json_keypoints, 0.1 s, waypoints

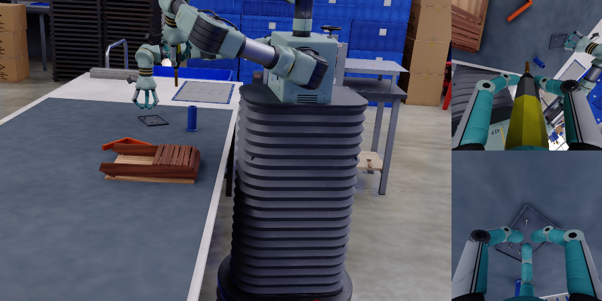R 581 -482 51, 0 0 -100, -89 -46 0, 15, tips 0 -15 133, 14 8 133, -13 8 133. L 456 -31 351, -5 -49 -87, 78 -57 27, 27, tips 0 22 146, 19 -10 145, -18 -10 146. Base. Camera 476 1782 652, -11 -94 -33, -99 10 5
{"right": {"points": [580.9, -482.6, 171.4, 596.5, -474.0, 51.5, 565.5, -490.3, 51.4], "thumb": [0.0, -15.4, 132.7], "index": [13.8, 8.1, 132.7], "middle": [-13.0, 7.8, 132.8]}, "left": {"points": [462.4, 27.0, 455.4, 474.8, -44.9, 357.2, 438.1, -18.0, 344.3], "thumb": [0.0, 21.9, 145.5], "index": [19.4, -10.3, 145.5], "middle": [-18.5, -10.2, 145.7]}, "base": [0.0, 0.0, 0.000]}

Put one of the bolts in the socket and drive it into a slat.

{"right": {"points": [580.4, -482.2, 169.7, 596.5, -474.0, 49.7, 565.6, -490.7, 49.6], "thumb": [0.0, -15.3, 132.3], "index": [12.8, 7.1, 132.7], "middle": [-13.1, 8.1, 133.0]}, "left": {"points": [463.3, 26.3, 457.6, 469.6, -41.1, 357.0, 443.7, -21.8, 348.1], "thumb": [0.0, -8.1, 127.5], "index": [-9.6, 10.6, 123.5], "middle": [9.6, 11.7, 123.7]}, "base": [0.1, 0.1, 0.001]}
